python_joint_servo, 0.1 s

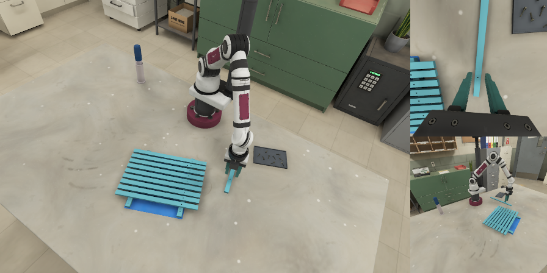R joints -48 39 108 -6 44 17, 236 285 42, -10 -2 -99, -26 97 1, 30. Camera 809 435 902, -59 -30 -75, -54 84 9
arm.servo_j([-0.837, 0.686, 1.885, -0.097, 0.762, 0.292])
arm.gripper.move(0.030)

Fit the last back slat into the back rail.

arm.servo_j([-0.897, 0.614, 2.029, -0.129, 0.592, 0.460])
